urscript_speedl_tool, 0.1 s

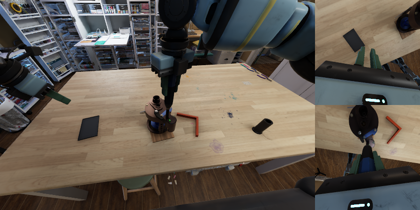R 42 216 290, 0 100 -1, 87 0 50, 32. L -338 252 282, 18 93 33, 88 0 -48, 17. Base. Head -6 45. Camera 527, 0 71 71, 100 0 0

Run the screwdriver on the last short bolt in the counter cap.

speedl(in_tool([-0.004, 0.008, -0.067, -0.11, -0.01, 0.00]), a=5) # right
rq_move(255) # right
speedl(in_tool([0.000, 0.000, 0.000, 0.00, 0.00, 0.00]), a=5) # left
rq_move(218) # left
set_base([0.000, 0.000, 0.00])
set_head([0.00, 0.00])
